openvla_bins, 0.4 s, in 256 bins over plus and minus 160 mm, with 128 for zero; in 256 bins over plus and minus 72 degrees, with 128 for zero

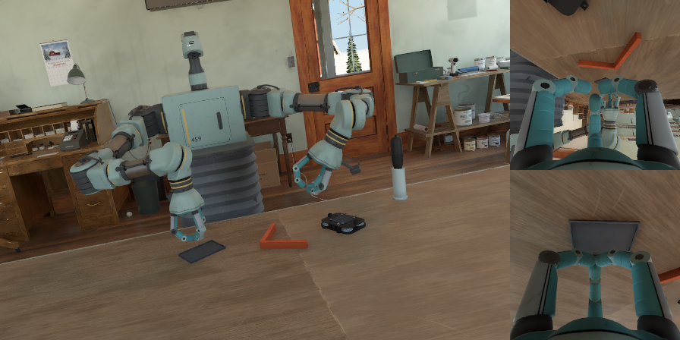R -166 196 1150, 20 96 21, 97 -23 10, 0, tips 0 -8 131, 7 5 131, -7 4 130. L 143 55 1153, -45 84 29, 34 46 -82, 13, tips 0 14 132, 13 -7 133, -12 -7 132. Base. Camera 1247, -15 -96 -24

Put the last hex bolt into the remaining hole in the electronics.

155 115 130 111 80 108 0 128 128 128 128 128 128 128 128 128 126 130 130 128 128 128 23 128 128 128 128 128 128 128 128 128 128 128 128
